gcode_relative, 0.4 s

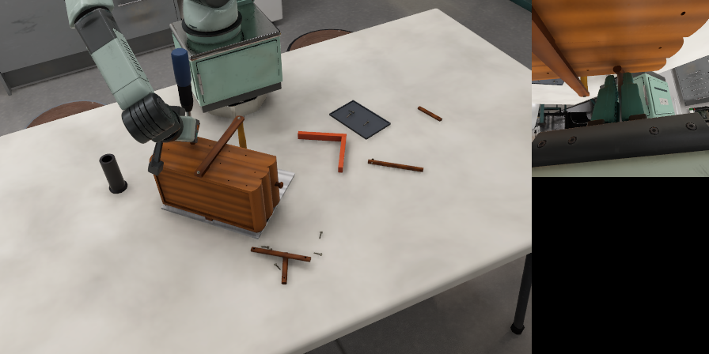R 332 -209 187, -55 38 -75, -56 -83 0, 10. Camera 1240 -337 920, -67 22 -70, 39 92 -8

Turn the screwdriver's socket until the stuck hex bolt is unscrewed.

G91 G1 X0.0 Y0.0 Z0.0 A-0.1 B0.3 C0.1 S21.2
